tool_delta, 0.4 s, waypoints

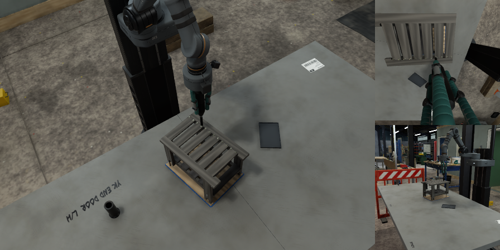R -26 906 765, 0 100 0, -100 0 9, 37. Base. Camera 1242, -7 80 60, 100 8 0

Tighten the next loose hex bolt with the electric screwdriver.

R512486496500500499483 B500500500
